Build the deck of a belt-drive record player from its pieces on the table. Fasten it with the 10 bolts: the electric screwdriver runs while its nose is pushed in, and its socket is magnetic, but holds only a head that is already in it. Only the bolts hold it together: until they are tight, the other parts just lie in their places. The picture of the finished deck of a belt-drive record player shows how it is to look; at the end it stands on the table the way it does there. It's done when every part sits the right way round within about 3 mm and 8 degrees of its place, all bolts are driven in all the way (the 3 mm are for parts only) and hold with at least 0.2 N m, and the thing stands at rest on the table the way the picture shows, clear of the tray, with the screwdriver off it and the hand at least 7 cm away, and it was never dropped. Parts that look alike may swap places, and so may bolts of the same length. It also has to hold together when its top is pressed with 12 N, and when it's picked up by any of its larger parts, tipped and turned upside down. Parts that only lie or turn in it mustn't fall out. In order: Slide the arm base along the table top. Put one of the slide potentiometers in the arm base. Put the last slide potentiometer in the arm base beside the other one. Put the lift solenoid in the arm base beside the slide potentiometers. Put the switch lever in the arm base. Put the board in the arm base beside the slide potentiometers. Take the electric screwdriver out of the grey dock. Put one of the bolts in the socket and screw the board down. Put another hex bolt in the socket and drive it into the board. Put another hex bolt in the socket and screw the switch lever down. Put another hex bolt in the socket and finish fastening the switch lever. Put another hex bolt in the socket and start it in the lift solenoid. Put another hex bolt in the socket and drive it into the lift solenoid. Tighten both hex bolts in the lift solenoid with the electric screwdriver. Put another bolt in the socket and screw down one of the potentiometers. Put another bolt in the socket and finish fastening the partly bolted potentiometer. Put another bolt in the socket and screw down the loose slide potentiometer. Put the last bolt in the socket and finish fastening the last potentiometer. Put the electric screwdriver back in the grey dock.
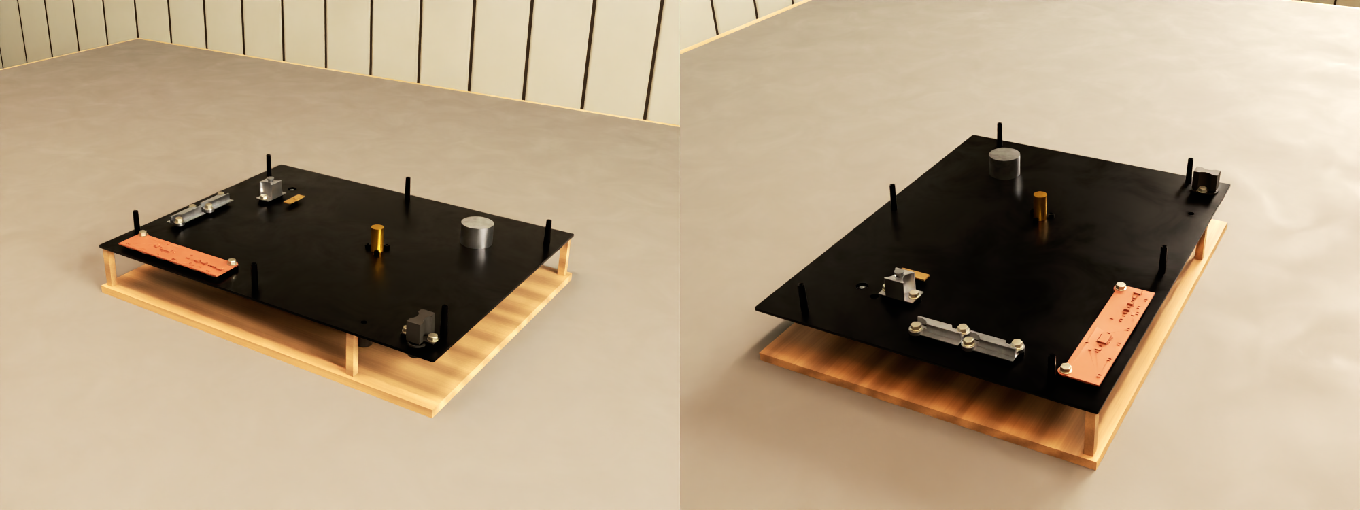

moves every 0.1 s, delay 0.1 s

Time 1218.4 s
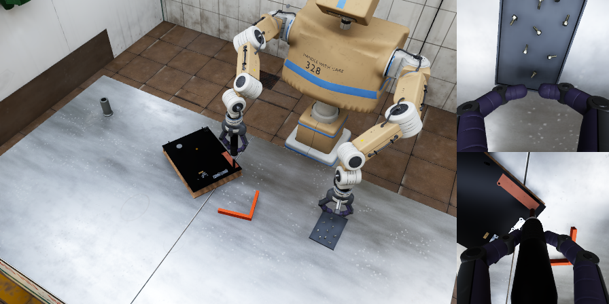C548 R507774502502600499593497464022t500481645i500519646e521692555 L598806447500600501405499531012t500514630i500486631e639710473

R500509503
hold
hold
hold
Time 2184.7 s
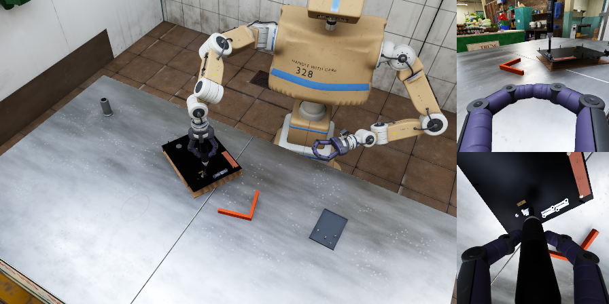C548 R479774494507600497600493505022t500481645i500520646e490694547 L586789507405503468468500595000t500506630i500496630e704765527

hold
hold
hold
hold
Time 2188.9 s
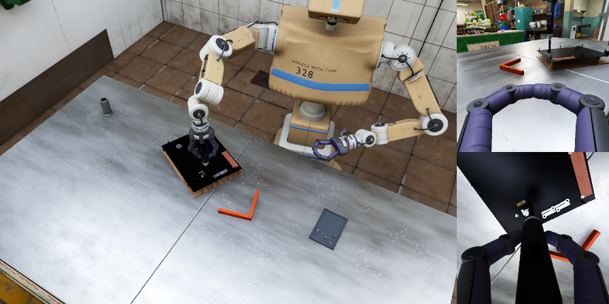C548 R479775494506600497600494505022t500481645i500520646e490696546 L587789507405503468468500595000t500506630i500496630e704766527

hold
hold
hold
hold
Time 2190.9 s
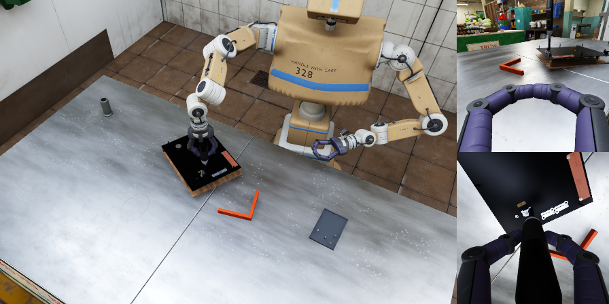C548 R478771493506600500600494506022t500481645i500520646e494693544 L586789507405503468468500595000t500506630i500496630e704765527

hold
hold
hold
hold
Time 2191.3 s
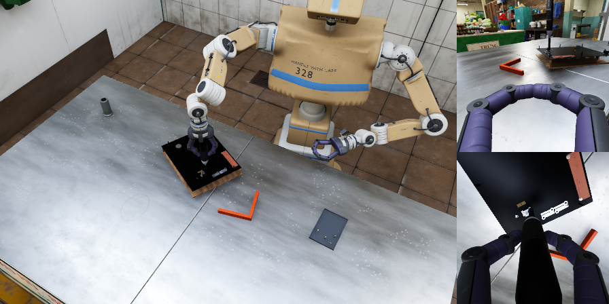C548 R478771493506600500600494506022t500481645i500520646e495693544 L586789507405503468468500595000t500506630i500496630e704765527

R501498503
hold
hold
hold
R501499503
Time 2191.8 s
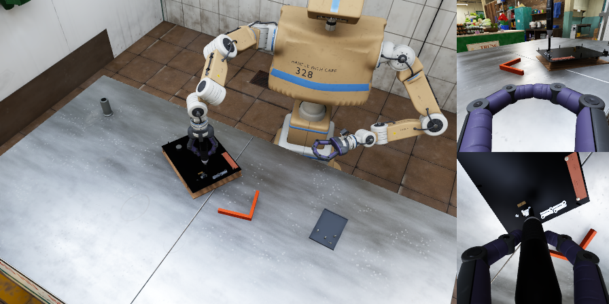C548 R478771493506600500600494506022t500481645i500520646e495693544 L586789507405503468468500595000t500506630i500496630e704765527

R501502503499500500500
R501505503497500499500
R502504503
R501502502
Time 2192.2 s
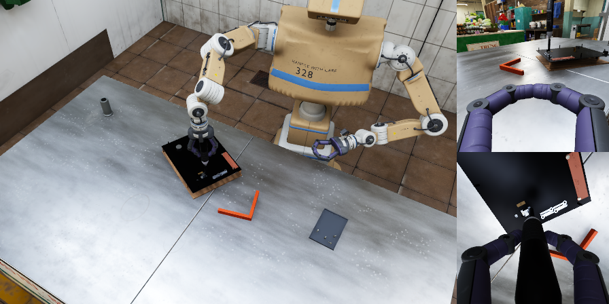C548 R478773494507600497600493506022t500481645i500520646e491694547 L586789507405503468468500595000t500506630i500496630e704765527

R501501502502500500500
R502501501503500501500
R508501499504500506500
R513502499504500509500
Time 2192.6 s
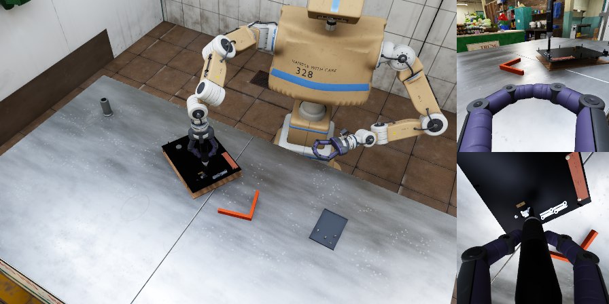C548 R479773493504600501600496506022t500481645i500520646e495694543 L586789507405503468468500595000t500506630i500496630e704765527

R510500500503500507500
R504497502
R498495504499500498500
R494492505498500495500
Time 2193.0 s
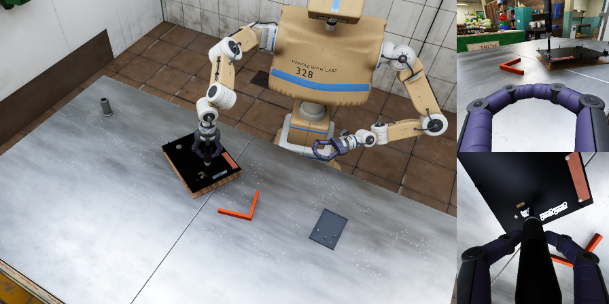C548 R481773492499600503600501506022t500481645i500520646e498694542 L586789507405503468468500595000t500506630i500496630e704765527

R492492505498500494500
R492493505498500494500
hold
hold
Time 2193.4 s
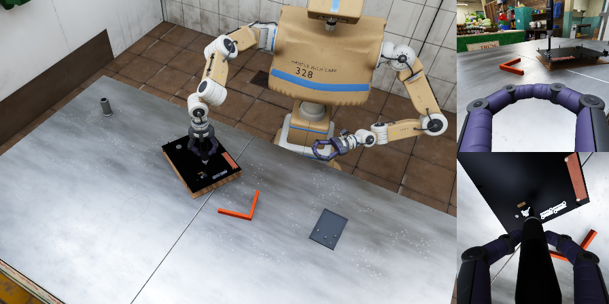C548 R478771493507600500600493506022t500481645i500520646e495694544 L586789507405503468468500595000t500506630i500496630e704765527

R501498502
hold
hold
hold
hold
hold
hold
hold
hold
hold
hold
hold
hold
hold
hold
hold
hold
hold
hold
hold
hold
hold
hold
hold
hold
hold
hold
hold
hold
hold
hold
hold
hold
hold
hold
hold
hold
hold
hold
hold
hold
hold
hold
hold
hold
hold
hold
hold
hold
hold
hold
hold
hold
hold
hold
hold
Ri500459475
hold
hold
hold
hold
hold
hold
hold
hold
hold
hold
hold
hold
hold
hold
hold
hold
hold
hold
hold
hold
hold
hold
hold
hold
hold
hold
hold
hold
hold
hold
hold
hold
hold
hold
hold
hold
hold
hold
hold
hold
hold
hold
hold
hold
hold
hold
hold
hold
hold
hold
hold
hold
hold
hold
hold
hold
hold
hold
hold
hold
hold
hold
hold
hold
hold
hold
hold
hold
hold
hold
hold
hold
hold
hold
hold
hold
hold
hold
hold
hold
hold
hold
hold
Rt500528486
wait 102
R501495502
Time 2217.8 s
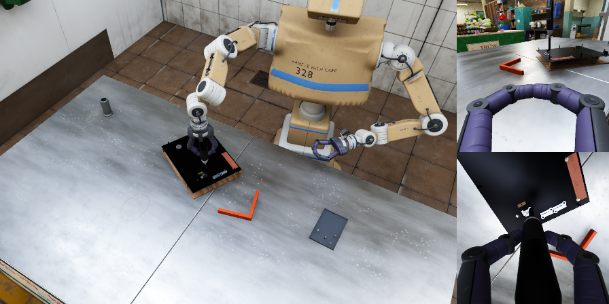C548 R478771493506600500600494506022t500481645i500520646e495694544 L586789507405503468468500595000t500506630i500496630e704765527

R501491502
R501490502
R502492503
R502495503
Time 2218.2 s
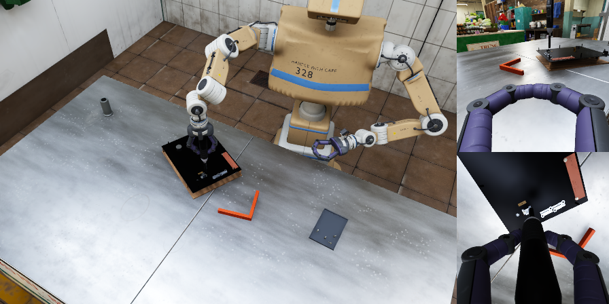C548 R478768493506600500600494506022t500481645i500520646e496692544 L586789507405503468468500595000t500506630i500496630e704765527

hold
R501498502
hold
hold
hold
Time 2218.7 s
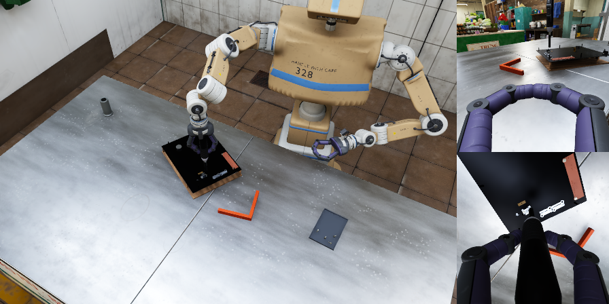C548 R478768493506600500600494506022t500481645i500520646e496692544 L586789507405503468468500595000t500506630i500496630e704765527

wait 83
R501496503
R501492503
R501490504
R501489503e504495499
R501492503
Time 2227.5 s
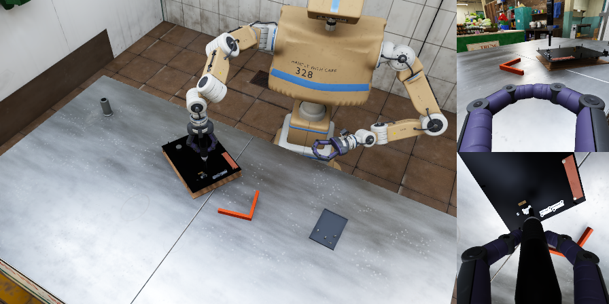C548 R478765494506600500600494506022t500481645i500520646e497690544 L586789507405503468468500595000t500506630i500496630e704765527

R501495503
hold
R501498502
hold
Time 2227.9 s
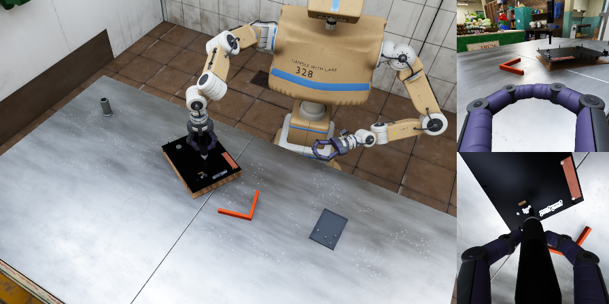C548 R478764494506600500600494506022t500481645i500520646e497690544 L586789507405503468468500595000t500506630i500496630e704765527

hold
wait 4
B500500497
B500501489
B500502476
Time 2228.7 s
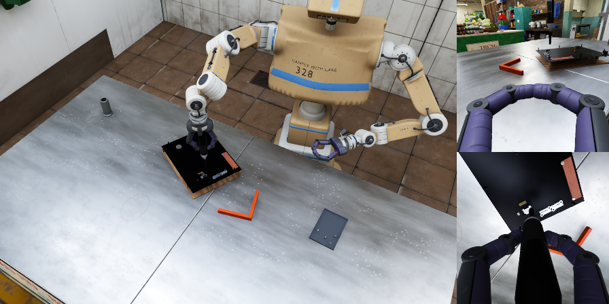C548 R477764495506600500600494504022t500481645i500520646e497690545 L585789507405503470470500595000t500506630i500496630e703765526

B500503463
B500503450
B500504440
B500505432
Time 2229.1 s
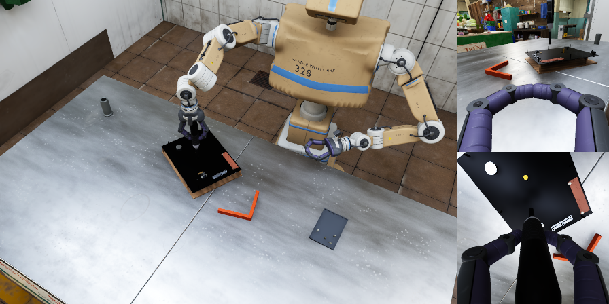C548 R466764513506600499599494490022t500481645i500520646e493690560 L575789510401503483483500599000t500506630i500496630e694765512

B500505427
B500505424
B500505425
B500505427
